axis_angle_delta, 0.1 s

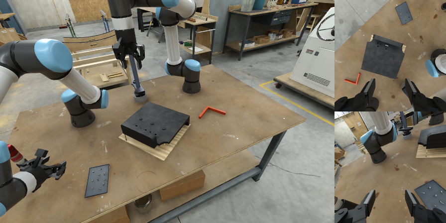R 513 -501 162, -81 28 -52, 49 81 -33, 62. L 365 -86 433, 0 1 -100, -63 -78 -1, 62. Camera 1076 -218 724, -72 29 -63, 41 91 -5

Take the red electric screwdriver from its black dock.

right position: -0.6 -5.0 -0.6; rotation: 0.73 0.68 -0.10 10.0
left position: -0.2 -5.1 1.2; rotation: -0.17 0.21 -0.96 2.6
